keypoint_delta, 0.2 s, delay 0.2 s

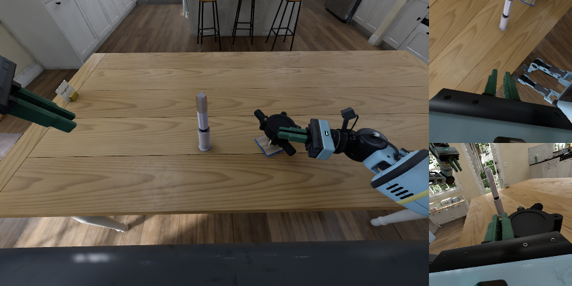R 202 370 305, -96 6 26, 26 4 97, 8. L -259 203 196, 36 91 22, 52 0 -86, 15. Base. Head -1 54. Camera 1253, 0 81 59, 100 0 0

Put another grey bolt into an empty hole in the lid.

R499503500502500508498499492 B500500500
